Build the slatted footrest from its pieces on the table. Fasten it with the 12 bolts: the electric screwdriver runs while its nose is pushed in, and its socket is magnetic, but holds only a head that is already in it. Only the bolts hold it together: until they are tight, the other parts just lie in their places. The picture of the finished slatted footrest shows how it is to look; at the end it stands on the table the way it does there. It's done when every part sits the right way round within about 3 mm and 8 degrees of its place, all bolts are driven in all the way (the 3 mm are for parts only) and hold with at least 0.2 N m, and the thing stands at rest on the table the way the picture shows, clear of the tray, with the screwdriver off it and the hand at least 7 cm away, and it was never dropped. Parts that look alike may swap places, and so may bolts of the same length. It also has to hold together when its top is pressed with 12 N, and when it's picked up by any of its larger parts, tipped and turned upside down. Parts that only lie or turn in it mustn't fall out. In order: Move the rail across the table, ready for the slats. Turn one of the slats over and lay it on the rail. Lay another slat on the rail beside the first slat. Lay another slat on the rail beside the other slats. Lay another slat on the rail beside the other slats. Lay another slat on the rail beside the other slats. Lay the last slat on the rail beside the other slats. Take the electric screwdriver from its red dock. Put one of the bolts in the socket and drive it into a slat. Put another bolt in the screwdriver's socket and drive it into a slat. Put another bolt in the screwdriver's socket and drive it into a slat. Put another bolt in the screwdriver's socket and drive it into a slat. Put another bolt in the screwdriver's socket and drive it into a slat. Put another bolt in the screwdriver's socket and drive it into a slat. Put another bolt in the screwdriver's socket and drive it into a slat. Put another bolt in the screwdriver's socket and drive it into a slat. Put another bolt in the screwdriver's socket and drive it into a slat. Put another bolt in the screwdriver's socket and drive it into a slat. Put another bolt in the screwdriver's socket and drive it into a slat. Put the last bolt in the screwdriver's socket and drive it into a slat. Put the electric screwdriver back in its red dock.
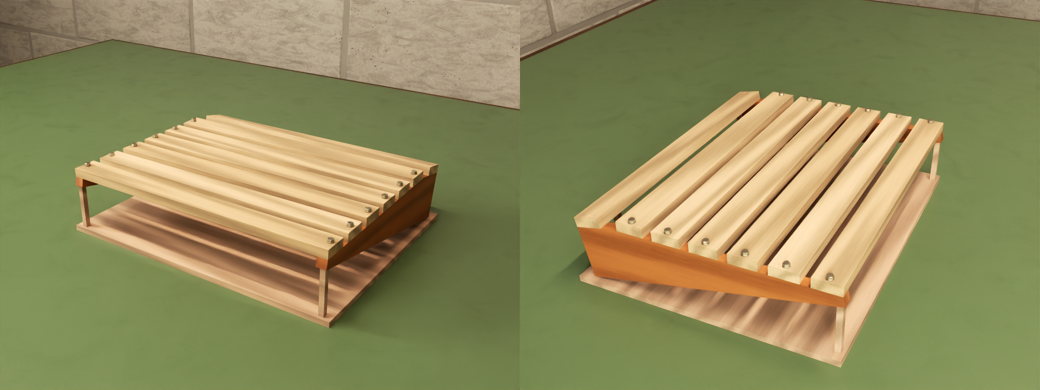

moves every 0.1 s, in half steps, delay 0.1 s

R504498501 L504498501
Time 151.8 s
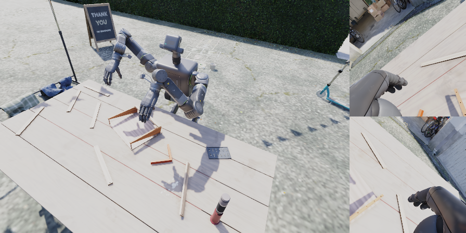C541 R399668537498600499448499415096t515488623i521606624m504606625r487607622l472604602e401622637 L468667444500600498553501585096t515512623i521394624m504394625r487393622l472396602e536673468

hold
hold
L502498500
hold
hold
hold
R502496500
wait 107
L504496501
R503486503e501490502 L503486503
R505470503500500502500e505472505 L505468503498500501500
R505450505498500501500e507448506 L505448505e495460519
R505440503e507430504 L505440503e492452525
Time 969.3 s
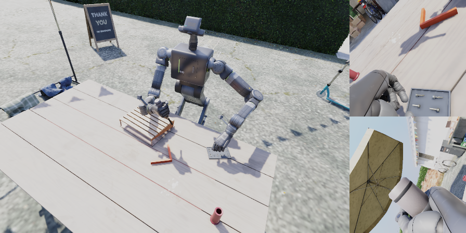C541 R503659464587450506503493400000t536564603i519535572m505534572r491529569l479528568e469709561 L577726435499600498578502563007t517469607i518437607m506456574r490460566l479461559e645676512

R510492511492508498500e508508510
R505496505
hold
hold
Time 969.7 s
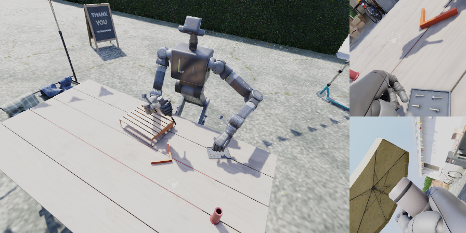C541 R505658466586449504498489401000t536564603i519535572m505534572r491529569l479528568e470710562 L577727435499600498578502563007t517469607i518437607m506456574r490460566l479461559e645676512

Rm501507479
hold
hold
Ri503510482m500507479
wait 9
Ri502510483
hold
hold
hold
hold
hold
hold
Rm500507480
hold
hold
hold
L499502506
L496508509500500502500
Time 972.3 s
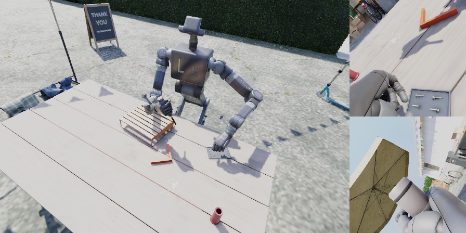C541 R505658466586449504498489401000t536564603i520535572m506534573r491529569l479528568e470710562 L576727435499600498578502563007t517469607i518437607m506456574r490460566l479461559e645676512

L492518516497500503500
L490528522497500503500
L490534524495500503500
L490536522497500505500
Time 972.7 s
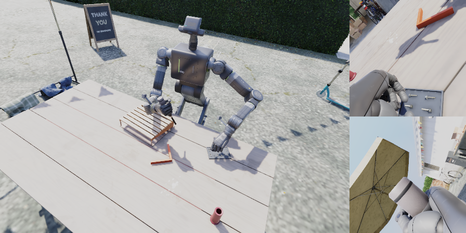C541 R505658466586449504498489401000t536564603i520535572m506534573r491529569l479528568e470710562 L575732438497600496578505563007t517469607i518437607m506456574r490460566l479461559e646677515

L492532516497500503500
L495524511
L497514505
L497506503
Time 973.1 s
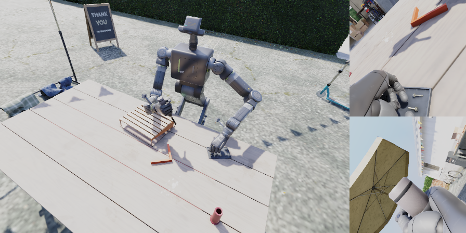C541 R505658466586449504498489401000t536564603i520535572m506534573r491529569l479528568e470710562 L574738440496600495578507562007t517469607i518437607m506456574r490460566l479461559e646680516

hold
L500498502
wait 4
L500498502
L500502502
Ri501510482 L499504504
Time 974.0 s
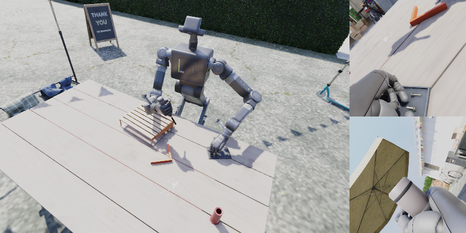C541 R505658466586449504498489401000t536564603i520535572m506534573r491529569l479528568e470710562 L574738440496600495578507562007t517469607i518437607m506456574r490460566l479461559e646680517

L499504504
L500504502
L500504502
L500506502
